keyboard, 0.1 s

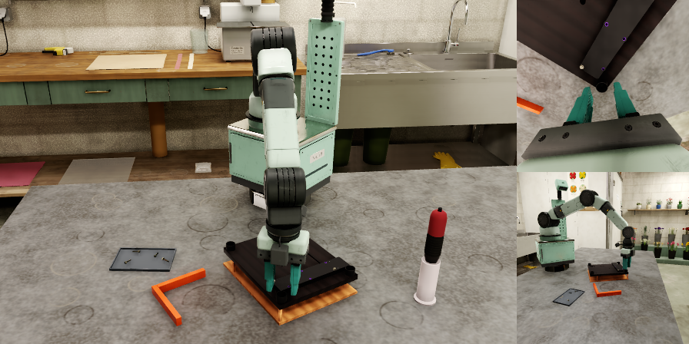R 49 622 839, 0 100 1, 97 0 -25, 40. Camera 712, 0 40 92, 100 0 0

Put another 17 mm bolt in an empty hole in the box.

> x8
